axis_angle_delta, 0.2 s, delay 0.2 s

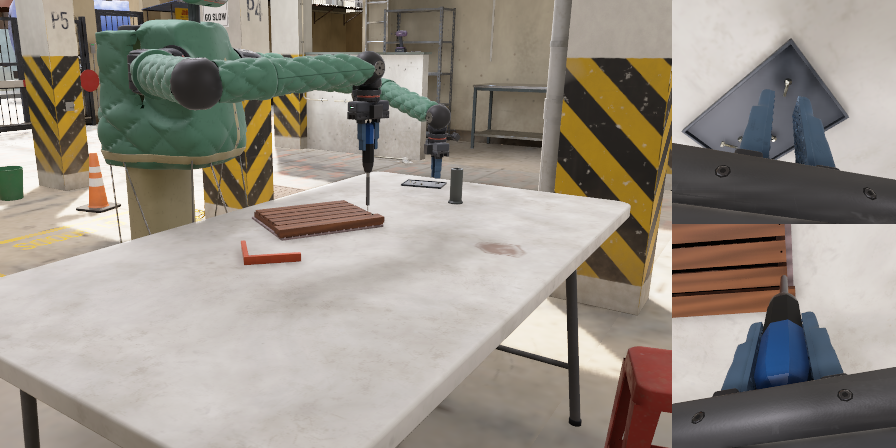R 733 -132 221, 1 0 -100, 50 87 0, 31. L 762 449 38, 0 0 -100, 65 -76 0, 18. Base. Camera 1387 -1719 470, -41 87 -27, 90 43 0

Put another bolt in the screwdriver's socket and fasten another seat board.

right position: 0.0 0.0 0.1; rotation: -0.64 -0.50 -0.59 0.1; gripper: 0.0
left position: -0.1 0.0 -0.9; rotation: -0.67 0.74 -0.02 0.1
base: 0.0 0.0 0.0
